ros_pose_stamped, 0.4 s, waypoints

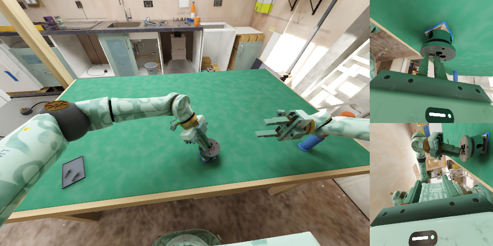R 417 -301 200, -1 100 1, 0 1 -100, 52. L 437 -126 85, -35 -51 -79, 79 -61 4, 15. Base. Camera 183 -9 521, 67 -7 -74, -11 -99 0
right_pose: {position: {x: 0.4169, y: -0.3009, z: 0.1999}, orientation: {x: -0.702, y: -0.001, z: 0.005, w: 0.712}}
right_gripper: {position: 0.0516}
left_pose: {position: {x: 0.4373, y: -0.1257, z: 0.0854}, orientation: {x: 0.851, y: 0.411, z: -0.285, w: 0.160}}
left_gripper: {position: 0.0146}
base: {forward: 0.0000, left: 0.0000, turn_left: 0.000}

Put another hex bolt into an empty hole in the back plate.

right_pose: {position: {x: 0.4168, y: -0.3007, z: 0.2000}, orientation: {x: -0.703, y: -0.001, z: 0.005, w: 0.711}}
left_pose: {position: {x: 0.4369, y: -0.1248, z: 0.0899}, orientation: {x: 0.851, y: 0.411, z: -0.285, w: 0.160}}
base: {forward: 0.0002, left: 0.0002, turn_left: 0.000}
